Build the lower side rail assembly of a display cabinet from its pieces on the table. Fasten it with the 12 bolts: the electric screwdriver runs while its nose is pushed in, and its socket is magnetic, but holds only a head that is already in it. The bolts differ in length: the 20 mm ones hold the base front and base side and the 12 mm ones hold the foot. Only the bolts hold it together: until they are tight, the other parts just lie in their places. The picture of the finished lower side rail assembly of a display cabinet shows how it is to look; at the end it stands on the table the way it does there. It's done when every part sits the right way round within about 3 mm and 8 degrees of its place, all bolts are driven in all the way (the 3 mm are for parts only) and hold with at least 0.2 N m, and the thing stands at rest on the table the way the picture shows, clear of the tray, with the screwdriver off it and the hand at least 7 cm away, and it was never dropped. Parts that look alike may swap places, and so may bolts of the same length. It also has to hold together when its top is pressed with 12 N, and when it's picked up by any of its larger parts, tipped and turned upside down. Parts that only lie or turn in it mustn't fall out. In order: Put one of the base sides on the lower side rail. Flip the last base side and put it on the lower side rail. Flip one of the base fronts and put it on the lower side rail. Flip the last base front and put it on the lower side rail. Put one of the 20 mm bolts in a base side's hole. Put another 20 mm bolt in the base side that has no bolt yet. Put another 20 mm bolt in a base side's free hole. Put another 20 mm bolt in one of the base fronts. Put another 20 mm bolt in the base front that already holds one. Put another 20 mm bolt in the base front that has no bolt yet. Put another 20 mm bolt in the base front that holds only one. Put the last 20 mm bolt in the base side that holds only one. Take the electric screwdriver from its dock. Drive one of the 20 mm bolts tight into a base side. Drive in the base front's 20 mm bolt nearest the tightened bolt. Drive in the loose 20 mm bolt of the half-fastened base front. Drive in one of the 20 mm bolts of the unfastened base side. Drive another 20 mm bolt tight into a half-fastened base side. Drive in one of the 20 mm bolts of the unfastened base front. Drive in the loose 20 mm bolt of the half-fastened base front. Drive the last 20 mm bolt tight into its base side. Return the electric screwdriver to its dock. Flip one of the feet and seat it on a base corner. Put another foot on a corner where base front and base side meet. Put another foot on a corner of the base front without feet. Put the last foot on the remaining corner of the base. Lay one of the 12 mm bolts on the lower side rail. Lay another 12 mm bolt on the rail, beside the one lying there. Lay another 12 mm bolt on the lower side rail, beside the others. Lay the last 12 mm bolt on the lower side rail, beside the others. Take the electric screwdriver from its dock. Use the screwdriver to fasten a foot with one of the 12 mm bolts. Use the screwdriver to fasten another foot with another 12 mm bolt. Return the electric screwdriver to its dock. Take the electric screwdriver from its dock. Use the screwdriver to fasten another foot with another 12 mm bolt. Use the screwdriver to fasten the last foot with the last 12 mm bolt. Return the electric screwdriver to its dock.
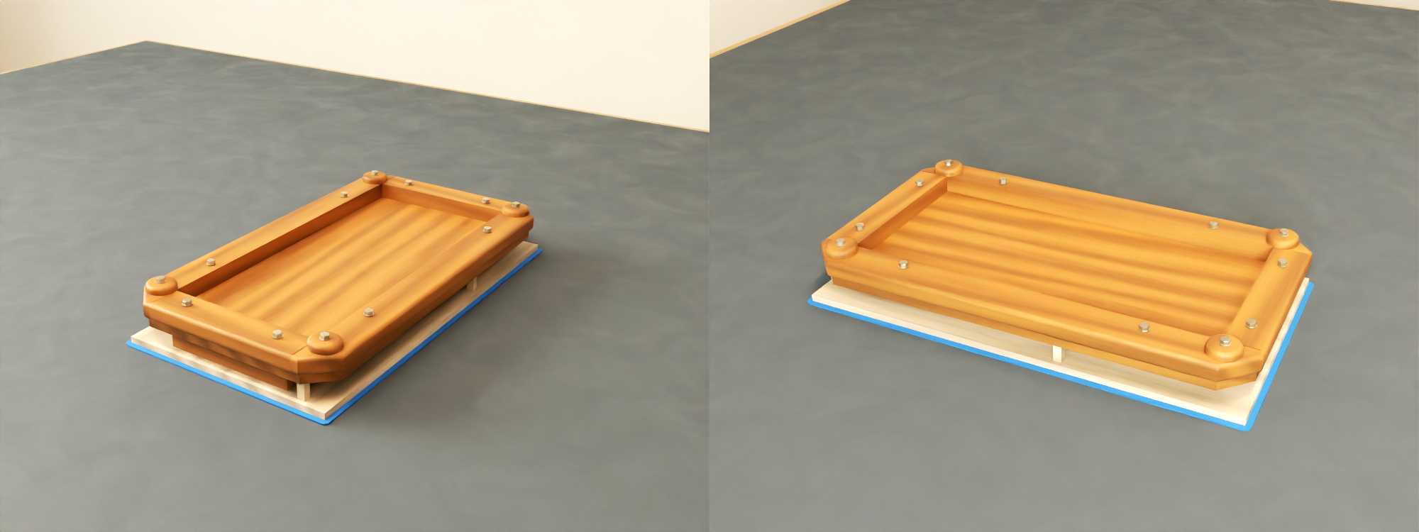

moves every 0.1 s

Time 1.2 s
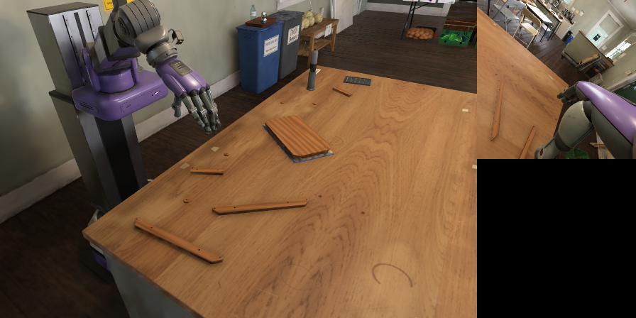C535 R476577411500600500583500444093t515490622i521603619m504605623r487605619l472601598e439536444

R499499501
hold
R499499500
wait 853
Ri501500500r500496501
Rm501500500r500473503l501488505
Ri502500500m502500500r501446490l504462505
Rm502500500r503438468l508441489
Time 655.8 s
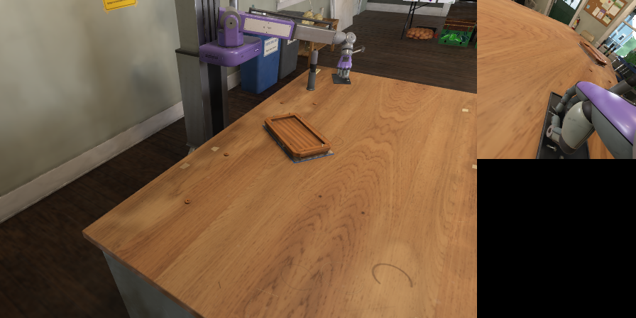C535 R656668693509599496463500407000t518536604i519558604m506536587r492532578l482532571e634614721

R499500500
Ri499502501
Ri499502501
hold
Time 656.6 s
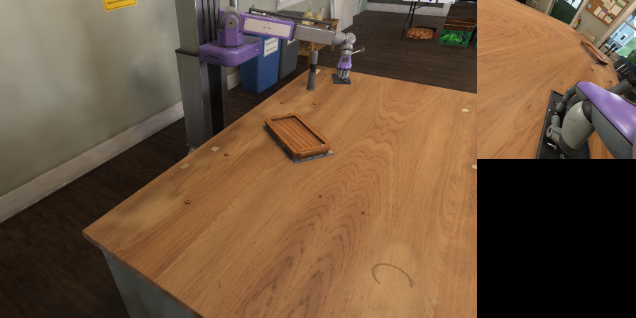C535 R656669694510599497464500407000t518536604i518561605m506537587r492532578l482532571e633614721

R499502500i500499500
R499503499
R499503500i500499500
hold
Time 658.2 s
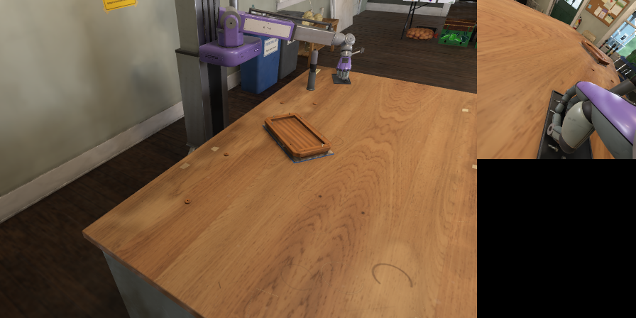C535 R656670693510599496464500407000t518540602i520555602m506535584r492531576l482532568e633615721

R499500499t500504500m500498496r500499496l502499496
Ri500497500m500498496r500499496l501499496
Rt500502500i500499500m500499496r500499496l501499496
Rm501499496r500499496
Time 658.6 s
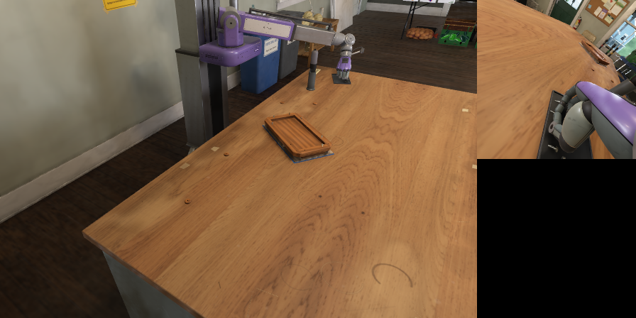C535 R656670693510599496464500407000t518542602i520553602m506533579r492530572l483530563e633615720

R499501500m500499496r500499496l500501498
Rm500500497
Rr500500497l500501500
hold
hold
Rl500500501
hold
hold
hold
hold
hold
hold
hold
hold
hold
hold
hold
hold
Ri500499500
hold
hold
hold
hold
hold
Rt501502499
hold
hold
hold
hold
hold
hold
Rt500502499
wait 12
R499498499
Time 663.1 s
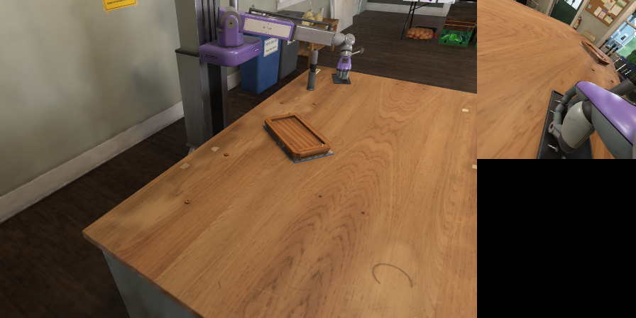C535 R656670693510599496464500407000t518542602i520553601m507533575r492529568l483531561e633615721

R499491499i500500501
R497483495t500503499i500499500
R489477484501502499500t500504498i500498499
R482475472501504498500i501497498m500500498r500500497l501500499
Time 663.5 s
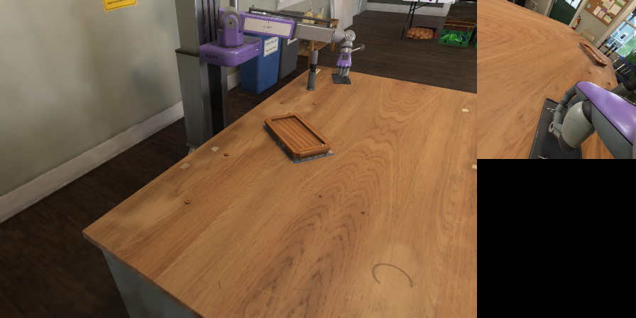C535 R653663689511599497462501407000t518543602i520554602m507533575r492529568l483531561e631610718

R477474463500504497500t501504498i501496498m500500497l501500498
R474475459500502498500m500500496r500500496l501500498
R473476457501498499500l501500498
R473478456502494499500m500500498r499500497
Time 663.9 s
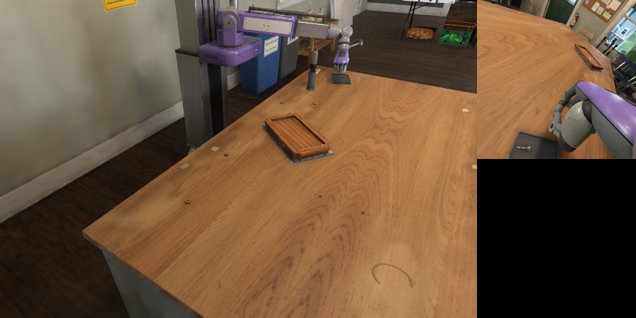C535 R644653672513599498462504408000t518543602i520554603m507533571r492529565l483531557e621601704

R473479455502491500500
R473480455501490501500m500500499
R473483456501489502500
R473485456500489502500
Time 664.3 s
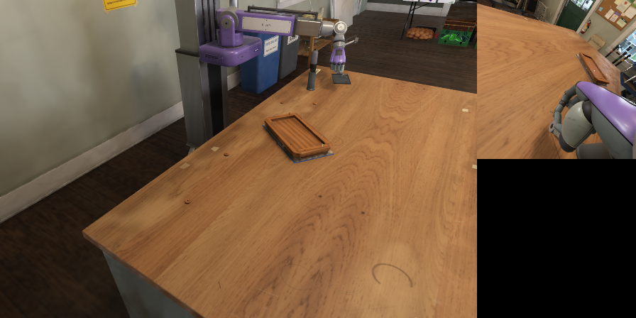C535 R634647657512599503474506404000t518543602i520554603m507533570r492529564l483531557e607594688

R473489454499489502500
R473493454499489503500
R472496453499489504500
R472498454498489505500
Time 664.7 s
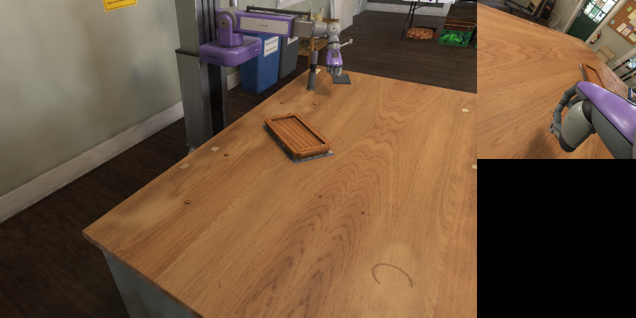C535 R623644638507600504490505401000t518543602i520553602m507533570r492529564l483531557e595591672

R472499453497489505500
R472499454497489505500
R473499454497489505500
R473500454496489506500
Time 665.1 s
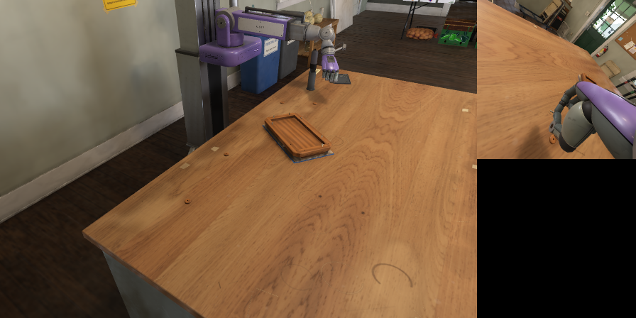C535 R611643616499600501508501400000t518543602i520553602m507533570r492529564l483531557e585591658

R473500453496489506500
R472500453495489507500
R473500454495489507500
R473501454495489507500
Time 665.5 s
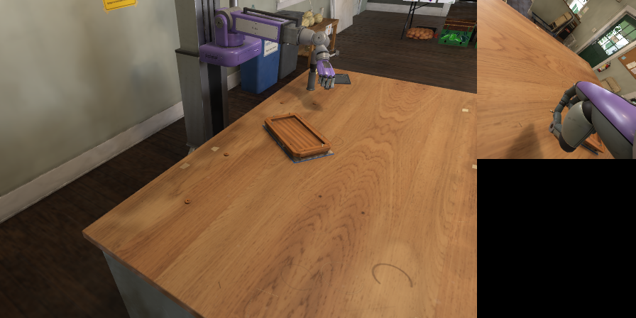C535 R599643597490599494524497403000t518543602i520553602m507533570r492529564l483531557e576592643

R473501454495490507500
R472500454494489508500
R473500455494489508500
R473500455494489509500
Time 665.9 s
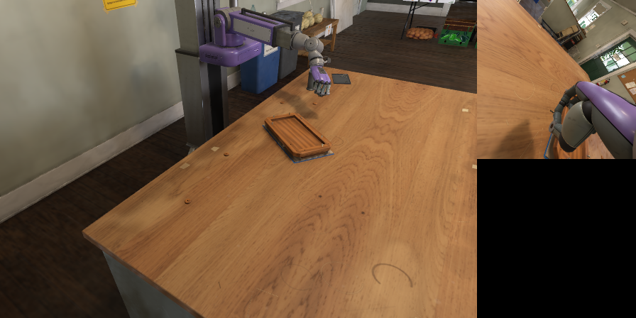C535 R588644577480597484539493408000t518543602i520553602m507533570r492529564l483531557e567594630

R473501454493490509500
R473500455493490509500
R474501455493489510500
R474502455493489511500
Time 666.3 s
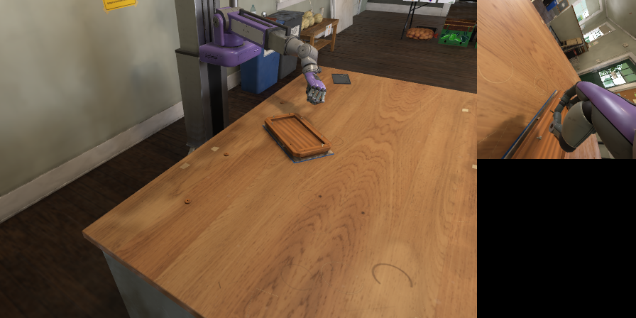C535 R577644558470591472554492416000t518543602i520553602m507533570r492529564l483531557e560596616

R474504456493490511500
R474505457493490511500
R474506457494490511500
R474507456494490512500
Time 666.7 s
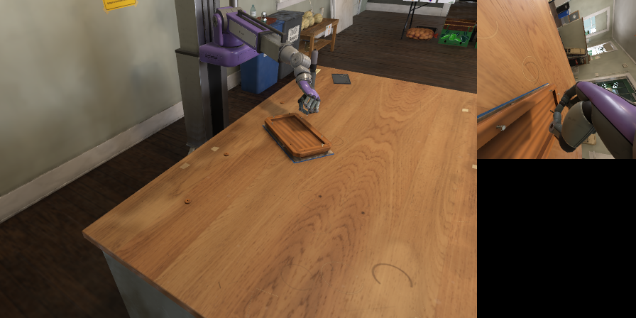C535 R565646540461583460566495425000t518543602i520553602m507533570r492529564l483531557e552600602

R474509456494490512500
R473509455494491512500
R473509455495495509500
R474508456496498506500
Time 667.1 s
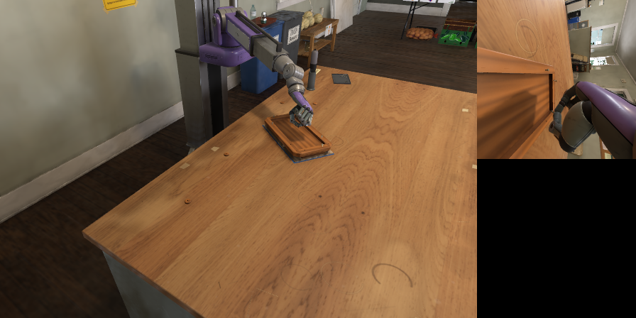C535 R554649521454573450574500432000t518543602i520553602m507533570r492529564l483531557e545605587

R476506459498501503500
R480506465499503501500
R487510476
R493512488
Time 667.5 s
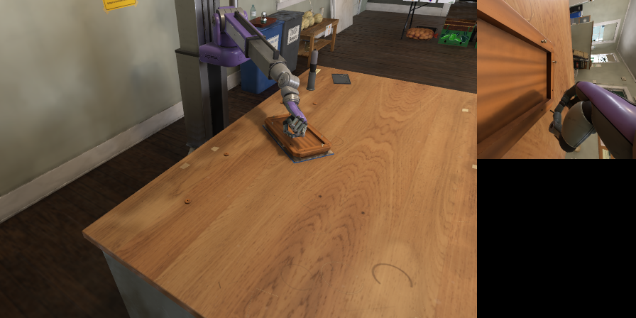C535 R547653508452572450572501431000t518543602i520553602m507533570r492529564l483531557e541609574

R498508497500501500500
hold
hold
hold
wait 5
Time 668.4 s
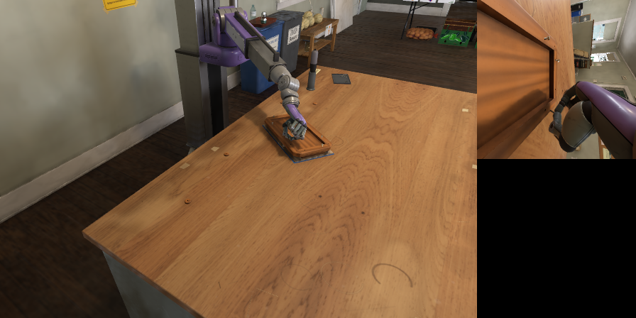C535 R547655508451572451571501430000t518543602i520553602m507533570r492529564l483531557e541611573

hold
hold
hold
hold
hold
hold
Rt501505497
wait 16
Ri500497498
hold
hold
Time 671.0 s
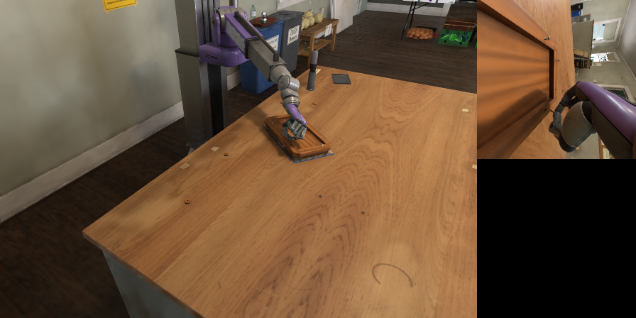C535 R547655508451572451571501430000t518543602i520553602m507533570r492529564l483531557e541611573

hold
hold
R500499501498500502500t500502499
R500500501493500506500i501498498l500500501
R501501501489500510500t500501500m500500502r500501499l500500502
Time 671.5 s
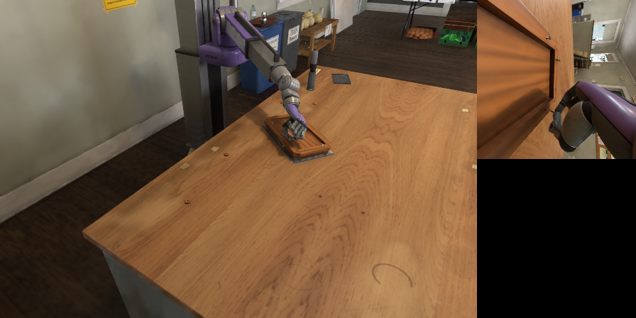C535 R547655508449568448571501430000t518543603i520553602m507533570r492529564l483531557e542613574

R501502502487500513500i500499499m500500503r500501501l501500503
R501502502487500513500m500500504r500501502l501500504
R502503501489499510500t500501500m500500504r500500502l501500504
R501503501493499506500m500500504r500500502l501500504
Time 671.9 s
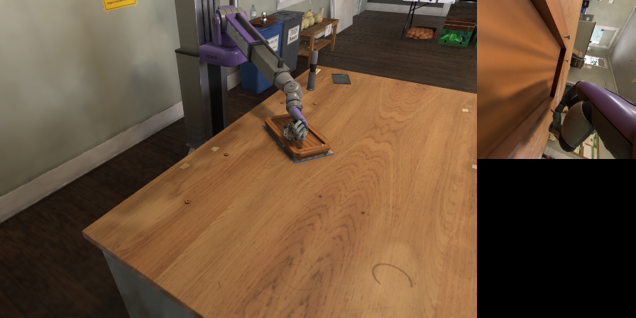C535 R547655508439550438572500430000t518542603i520553602m507533574r492530567l483531560e546621579

Rm500501503r499500502
R499500501m500501503l500501503
Rt500500499
Rr500500501
